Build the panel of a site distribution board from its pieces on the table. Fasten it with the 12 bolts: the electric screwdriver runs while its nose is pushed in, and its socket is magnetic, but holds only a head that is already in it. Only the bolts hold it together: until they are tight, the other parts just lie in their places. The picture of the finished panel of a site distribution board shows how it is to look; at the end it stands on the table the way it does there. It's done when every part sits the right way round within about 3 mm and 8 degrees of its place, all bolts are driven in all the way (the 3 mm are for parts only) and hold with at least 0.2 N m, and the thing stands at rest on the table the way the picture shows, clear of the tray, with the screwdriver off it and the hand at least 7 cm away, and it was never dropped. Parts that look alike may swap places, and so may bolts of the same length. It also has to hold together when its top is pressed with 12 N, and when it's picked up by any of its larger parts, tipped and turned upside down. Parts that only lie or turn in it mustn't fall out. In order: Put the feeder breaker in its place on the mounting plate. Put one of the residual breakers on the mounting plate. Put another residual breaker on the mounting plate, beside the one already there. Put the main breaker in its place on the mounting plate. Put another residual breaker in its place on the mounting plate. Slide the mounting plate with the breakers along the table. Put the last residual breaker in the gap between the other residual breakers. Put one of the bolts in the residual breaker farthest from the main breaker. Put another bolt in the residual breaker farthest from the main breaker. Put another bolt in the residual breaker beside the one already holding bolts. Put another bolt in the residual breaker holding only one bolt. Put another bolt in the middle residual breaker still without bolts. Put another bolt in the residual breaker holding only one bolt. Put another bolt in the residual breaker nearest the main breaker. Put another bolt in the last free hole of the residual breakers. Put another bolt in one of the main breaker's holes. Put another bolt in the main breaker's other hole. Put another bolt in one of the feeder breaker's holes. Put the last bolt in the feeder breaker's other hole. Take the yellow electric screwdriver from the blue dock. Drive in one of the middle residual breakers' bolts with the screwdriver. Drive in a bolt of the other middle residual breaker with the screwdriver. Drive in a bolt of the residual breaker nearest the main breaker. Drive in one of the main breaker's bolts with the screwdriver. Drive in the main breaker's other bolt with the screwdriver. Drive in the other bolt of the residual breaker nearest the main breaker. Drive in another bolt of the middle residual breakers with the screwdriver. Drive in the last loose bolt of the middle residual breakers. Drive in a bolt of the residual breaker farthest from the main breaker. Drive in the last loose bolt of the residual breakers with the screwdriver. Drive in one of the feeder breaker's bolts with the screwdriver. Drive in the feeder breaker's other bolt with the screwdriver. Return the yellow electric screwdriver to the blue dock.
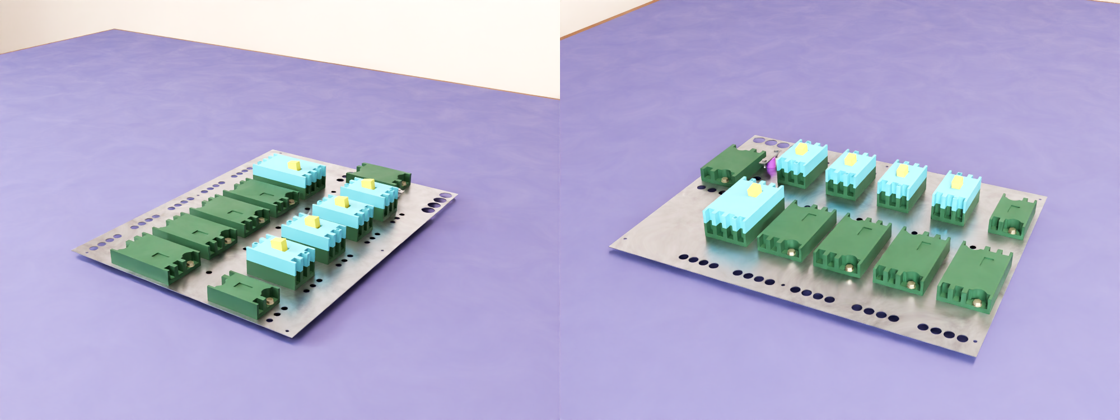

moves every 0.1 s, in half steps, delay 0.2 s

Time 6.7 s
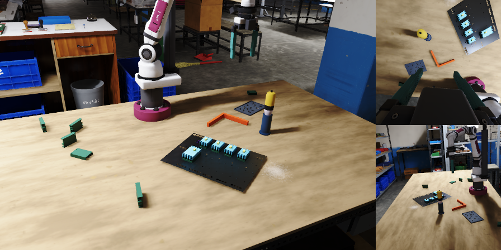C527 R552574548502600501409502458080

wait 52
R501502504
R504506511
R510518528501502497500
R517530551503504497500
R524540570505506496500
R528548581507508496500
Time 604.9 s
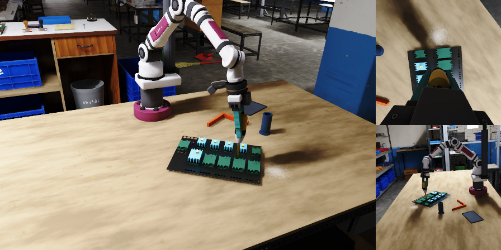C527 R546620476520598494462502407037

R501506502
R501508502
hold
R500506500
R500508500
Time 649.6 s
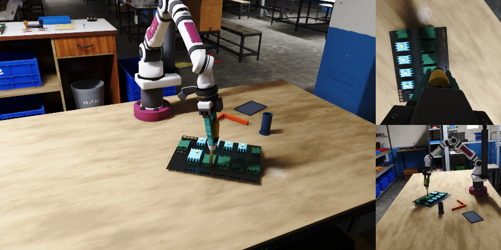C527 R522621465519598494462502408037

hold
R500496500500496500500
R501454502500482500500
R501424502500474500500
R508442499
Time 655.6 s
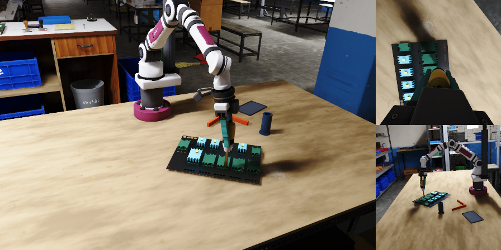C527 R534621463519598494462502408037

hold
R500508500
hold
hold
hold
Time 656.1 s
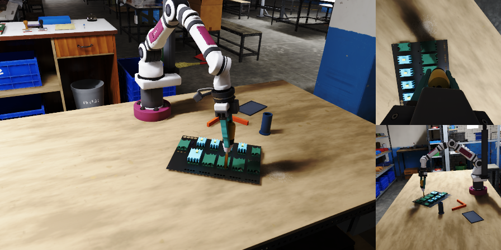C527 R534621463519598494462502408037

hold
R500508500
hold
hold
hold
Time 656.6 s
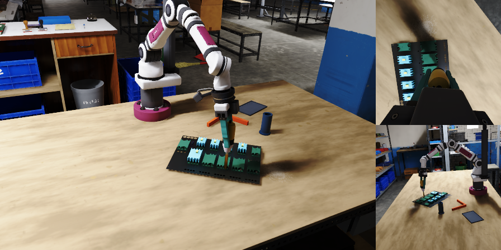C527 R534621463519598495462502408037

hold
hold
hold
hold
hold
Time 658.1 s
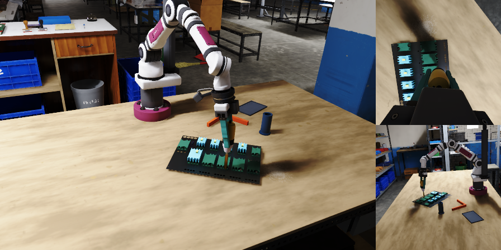C527 R534621463519598495462502408037

hold
hold
hold
hold
hold
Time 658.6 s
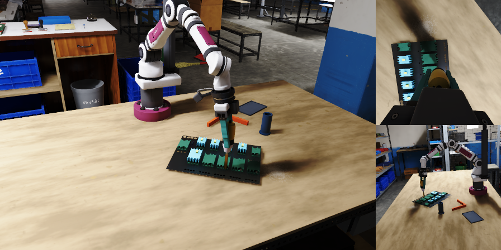C527 R534621463519598495462502408037

hold
hold
hold
hold
hold
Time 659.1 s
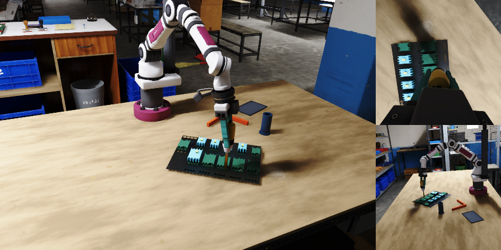C527 R534621463519598495462502408037

hold
hold
hold
hold
R500496500500498500500
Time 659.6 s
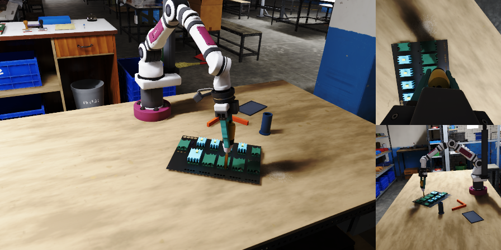C527 R534621463519598495462502408037

R501454502500484500500
R501424504500474500500
R508440499
R520482495500498500500
R537504492500510500500
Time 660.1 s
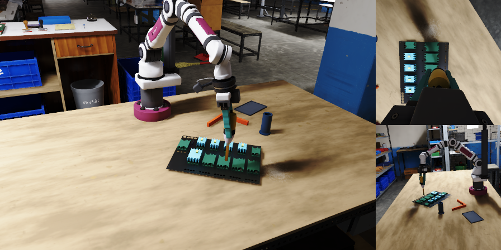C527 R536610463520598497473502404037

R549510488500516500500
R547512488497516499500
R537512492497512499500
R520508495
R508504497499502498500
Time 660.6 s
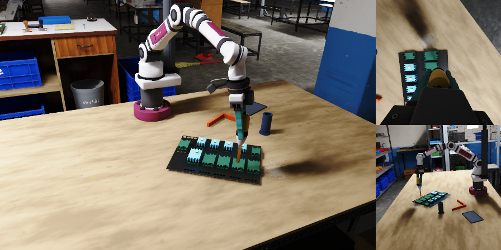C527 R546613461519598494463502407037

hold
hold
hold
hold
hold
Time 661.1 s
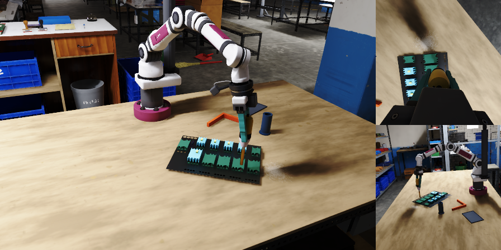C527 R547614460519598494462502408037

hold
hold
hold
hold
hold
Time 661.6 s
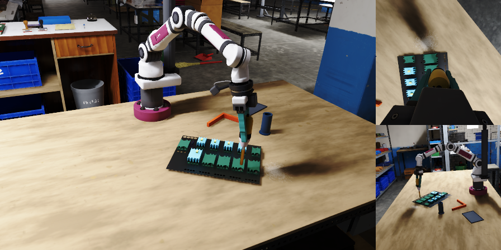C527 R547614460519598494462502408037

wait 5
R500500500
R499506498
R497508499
R497508499
R499508498
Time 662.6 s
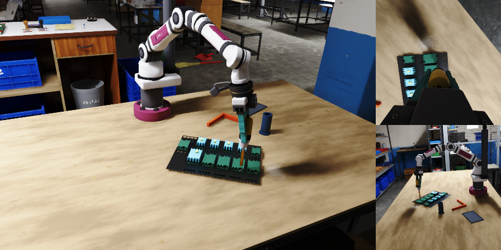C527 R547616460519598494462502408037

R500510500
R500510500
R502508499
R502508499
R500508500
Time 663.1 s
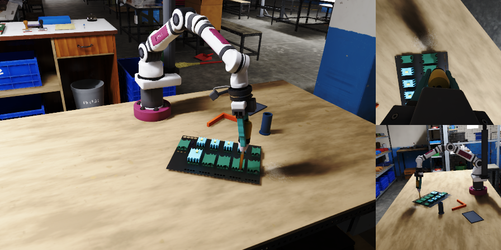C527 R547619460519598494462502408037

R500506500
R500508500
hold
hold
R500508500
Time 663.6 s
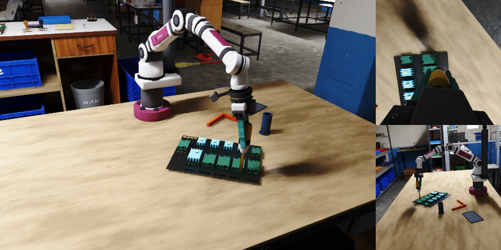C527 R547619460519598494462502408037

hold
R500508500
hold
R500506500
R500508500
hold
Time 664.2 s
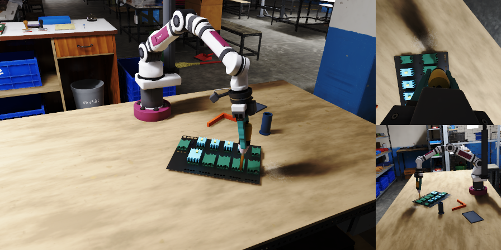C527 R547620460519598495462503408037

hold
hold
hold
R500508500
hold
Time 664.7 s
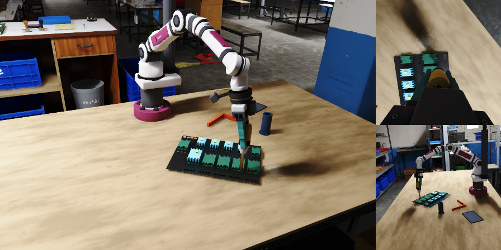C527 R547620460519598494462502408037

hold
hold
hold
R500508500
hold
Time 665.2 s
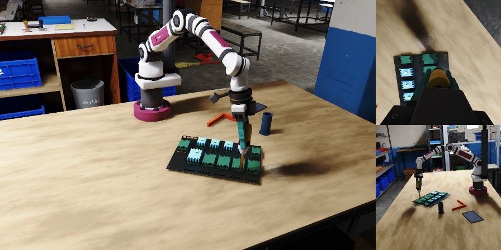C527 R547621460519598494462502408037

hold
hold
hold
R500508500
hold
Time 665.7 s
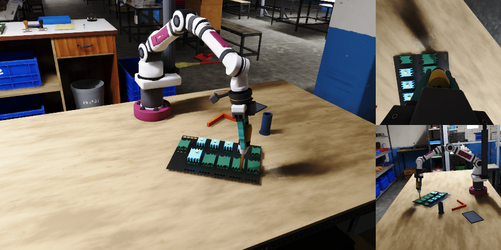C527 R547621460519598494462502408037

hold
hold
R500508500
hold
hold
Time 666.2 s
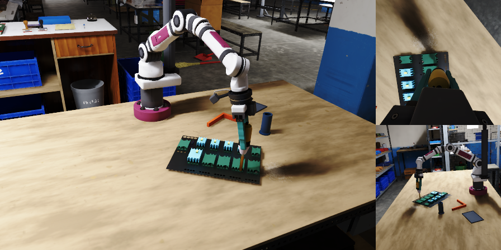C527 R547621460519598494462502408037

hold
R500508500
hold
hold
hold
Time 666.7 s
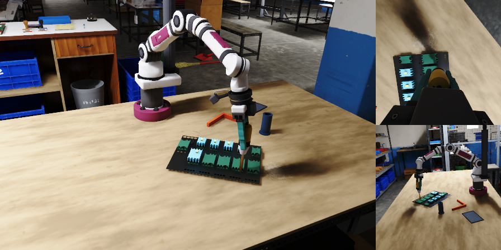C527 R547621460519598494462502408037

hold
hold
hold
hold
hold
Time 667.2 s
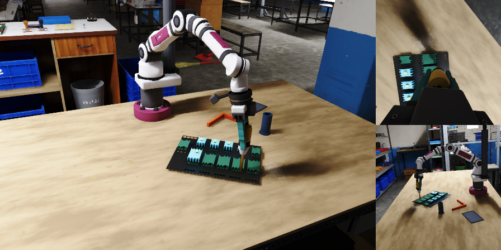C527 R547621460519598494462502407037

hold
hold
R500498500500498500500
R500460500500484500500
R501424502500474500500
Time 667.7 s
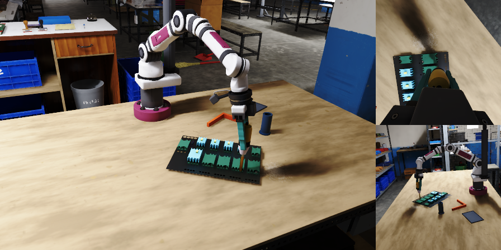C527 R547621460519598494462502408037

R506438500
R518478496500498500500
R535502492500508500500
R549510488500516500500
R547512488499516498500
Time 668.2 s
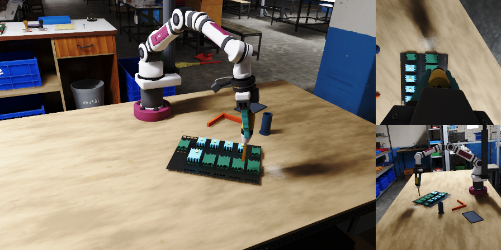C527 R550611460519598496472502404037

R537514492499512498500
R521510495
R509504497
R502500499499502498500
hold
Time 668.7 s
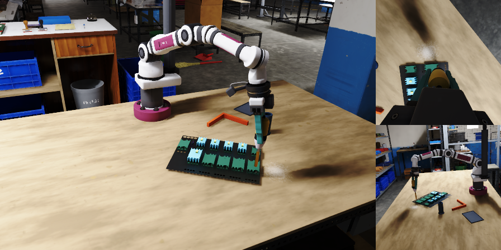C527 R559614458519598495462502407037

R500498500
hold
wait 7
R500500500
R499504498
R499506496
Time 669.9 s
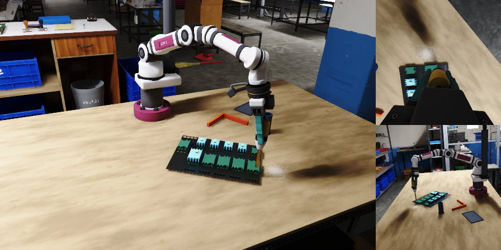C527 R559614458520598494462502408037

R499508496
R500510500
R500510500
R500508500
R500508500
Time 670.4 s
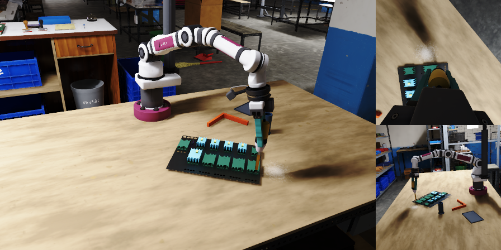C527 R559617457520598494462502408037

R500508500
R500508500
R500508500
hold
R500508500
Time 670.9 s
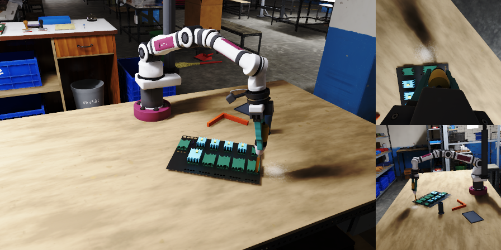C527 R559619457520598494462502408037

hold
hold
R500506500
hold
hold
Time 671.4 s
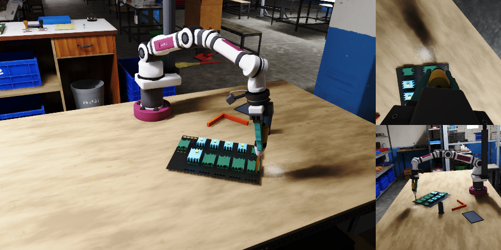C527 R559620457520598495462503408037

R499506498
R501508497
hold
hold
R500506500498500501500
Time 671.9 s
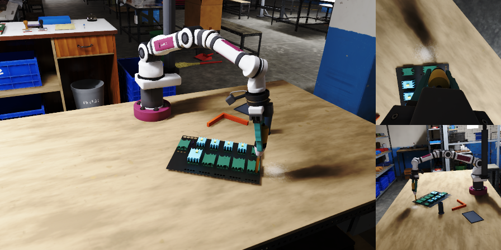C527 R559620457520598495462503408037

hold
hold
R499508498
hold
R500506500
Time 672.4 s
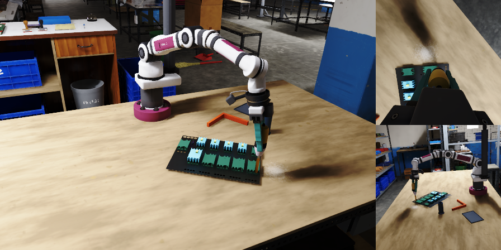C527 R559621457520598494462502408037

hold
hold
R500508500
hold
hold
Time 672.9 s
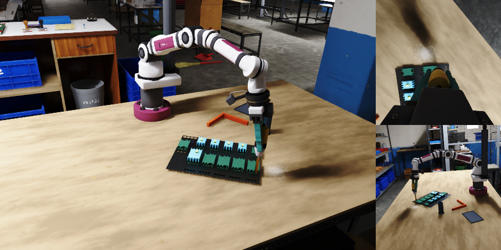C527 R559621457520598494462502408037

hold
hold
hold
R500508500
hold
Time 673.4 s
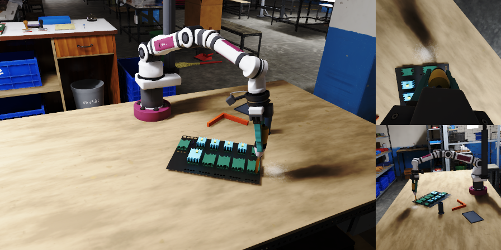C527 R559621457520598494462502408037

hold
hold
R500508500
hold
hold
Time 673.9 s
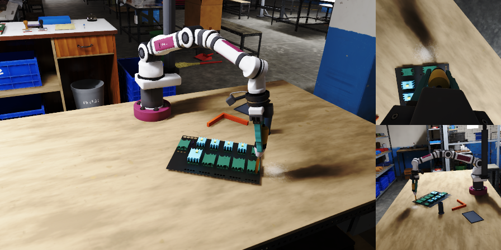C527 R559621457520598494462502408037

hold
hold
hold
hold
hold
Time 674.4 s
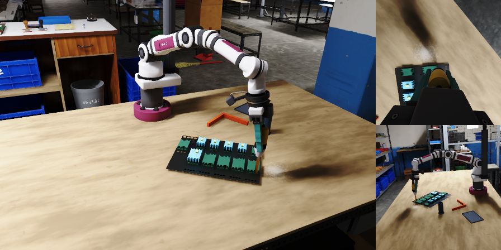C527 R559621457520598494462502408037

hold
hold
hold
hold
hold
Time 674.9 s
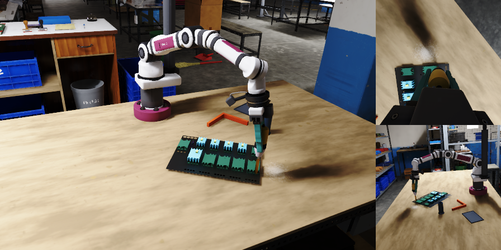C527 R559621457520598494462502408037

hold
R500482500500492500500
R500436500500476500500
R499424504500476500500
R499458515500490500500
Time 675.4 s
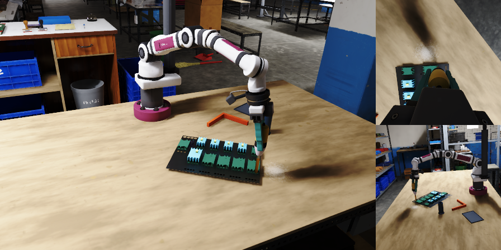C527 R559615457520598496469502405037

R498492532500504500500
R496504556500514500500
R493508566501516502500
R492510558501514502500
R494510538503510501500
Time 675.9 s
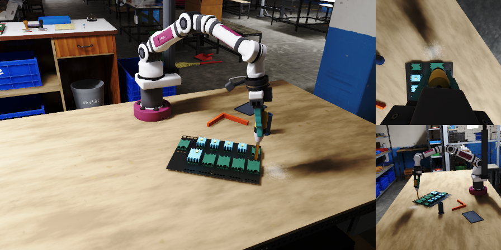C527 R558612470520598494465501406037

R496506520
R498504507
R500500500500500500500
hold
hold
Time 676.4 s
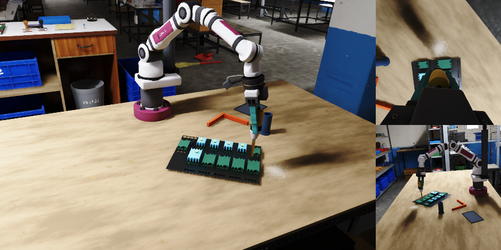C527 R558614473519598494462502408037

R500498500
hold
hold
hold
hold
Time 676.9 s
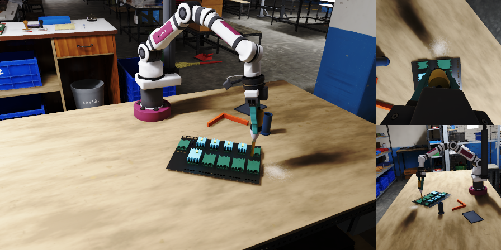C527 R558614473519598494462502408037

hold
hold
R500500500
R500504500
R501508502
